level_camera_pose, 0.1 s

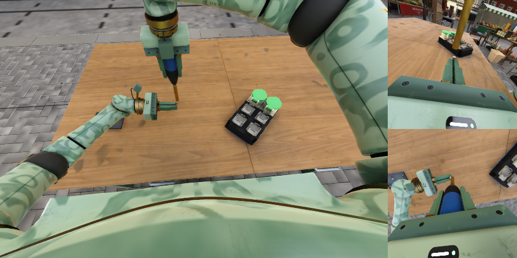R -67 281 343, 1 100 2, 100 -1 9, 36. L -83 449 339, 99 13 9, 9 -2 -100, 3. Base. Camera 561, 0 89 45, 100 0 0
R483570336501600502600499509036 L479612335599513509509498400003 B500500500

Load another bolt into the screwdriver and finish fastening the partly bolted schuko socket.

R483571336500600502600500509026 L480612335599511509509500400000
